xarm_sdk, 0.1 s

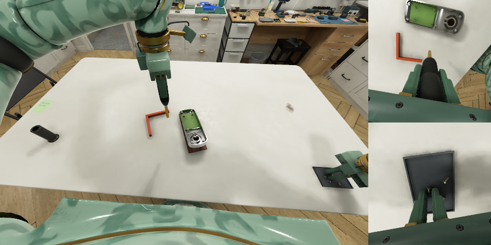R 309 -586 778, -1 1 -100, -99 -11 0, 11. L 449 91 1060, 0 1 -100, -96 -29 -1, 30. Base. Camera 159 5 1311, 57 4 -82, 7 -100 0
right.set_servo_cartesian([309.2, -586.5, 778.1, 179.7, 0.6, -83.5])
right.set_gripper_position(82)
left.set_servo_cartesian([448.8, 90.5, 1060.5, -179.7, 0.3, -73.0])
left.set_gripper_position(235)
base.move(0.0, 0.0, 0.0)

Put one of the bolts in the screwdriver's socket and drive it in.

right.set_servo_cartesian([309.4, -586.6, 775.8, 179.8, 0.6, -83.5])
left.set_servo_cartesian([448.7, 90.6, 1061.3, -179.7, 0.3, -73.0])
left.set_gripper_position(113)
base.move(0.0, -0.1, 0.0)
